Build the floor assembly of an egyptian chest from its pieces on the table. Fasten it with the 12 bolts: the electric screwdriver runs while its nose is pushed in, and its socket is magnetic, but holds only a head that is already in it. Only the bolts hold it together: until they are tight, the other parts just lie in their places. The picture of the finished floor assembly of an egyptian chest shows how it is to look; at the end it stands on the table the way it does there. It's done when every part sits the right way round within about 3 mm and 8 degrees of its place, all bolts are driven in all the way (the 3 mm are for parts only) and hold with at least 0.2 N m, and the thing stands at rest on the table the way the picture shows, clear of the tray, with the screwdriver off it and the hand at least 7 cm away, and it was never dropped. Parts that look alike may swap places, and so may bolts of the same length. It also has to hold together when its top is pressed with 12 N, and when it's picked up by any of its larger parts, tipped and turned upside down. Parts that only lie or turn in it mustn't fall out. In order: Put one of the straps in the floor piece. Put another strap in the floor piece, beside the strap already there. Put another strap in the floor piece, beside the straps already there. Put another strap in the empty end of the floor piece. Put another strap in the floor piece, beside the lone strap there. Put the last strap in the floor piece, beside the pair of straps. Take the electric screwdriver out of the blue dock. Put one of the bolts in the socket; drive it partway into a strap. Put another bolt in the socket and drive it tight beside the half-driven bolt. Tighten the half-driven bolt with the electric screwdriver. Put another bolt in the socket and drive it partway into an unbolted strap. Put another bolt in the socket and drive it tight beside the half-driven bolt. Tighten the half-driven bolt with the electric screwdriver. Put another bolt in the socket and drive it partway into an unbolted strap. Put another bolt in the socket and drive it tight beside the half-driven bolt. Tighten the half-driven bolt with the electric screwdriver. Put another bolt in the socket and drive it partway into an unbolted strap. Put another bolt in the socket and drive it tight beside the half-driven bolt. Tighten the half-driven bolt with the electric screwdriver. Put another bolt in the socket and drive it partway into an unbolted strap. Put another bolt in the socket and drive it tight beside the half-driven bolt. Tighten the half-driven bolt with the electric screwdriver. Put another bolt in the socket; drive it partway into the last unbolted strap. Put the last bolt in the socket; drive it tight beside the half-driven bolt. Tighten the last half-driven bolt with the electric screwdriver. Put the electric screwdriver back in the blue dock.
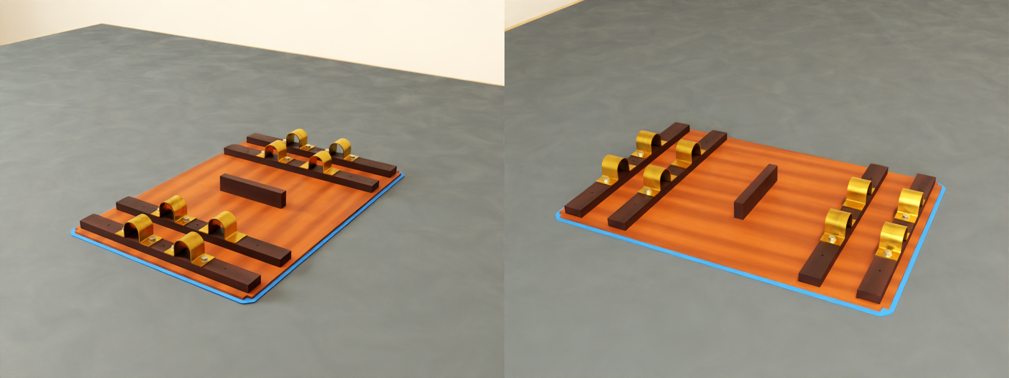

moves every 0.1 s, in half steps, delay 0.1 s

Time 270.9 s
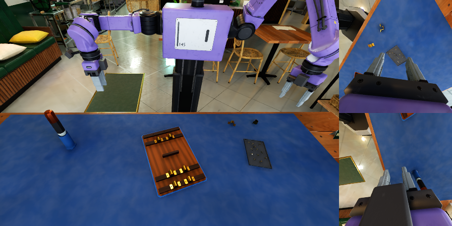C543 R431598393505600501499501400035e401553473 L624600378501600501560501420060e611489440

R585496492503556475500 L498556541500430500500
R591496489504558473500 L500560545500426500500
R591496489507558470500 L498562547500426500500
R592496488510558470500 L497560545500424500500
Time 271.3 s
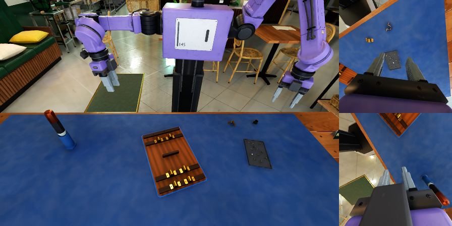C543 R446597392520598499467506406035e401552470 L624610385500600501588500452060e606490437

R592496491513558470500 L495560544500424500500
R595496491514558472500 L494560542500424500500
R596498492517556472500 L494562545501426499500
R596498492519556470500e506510477 L495562544501426499500
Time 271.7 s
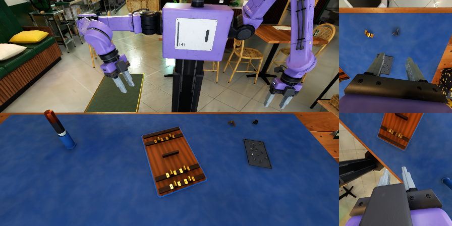C543 R461597390535594498439521424035e402552466 L624620392500600501600500495060e603493431

R593498492521554470500 L497560545500426500500e496524467
R592496491523554469500e507512476 L497560545500426500500
R591494489526552469500 L495558547500426500500e516524465
R592496491527552471500e509512472 L494562545500426500500
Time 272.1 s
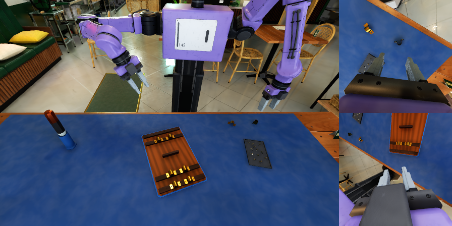C543 R477597389550587496424542450035e403554461 L623631400500600502592500538060e603498426

R592494491529550469500 L494562540500432500500e540530464
R591496492531550469500e510514473 L495566532500442500500
R585494492531546469500 L498564521500460500500e553542462
R579498492531542472500e510516473 L498562513500476500500
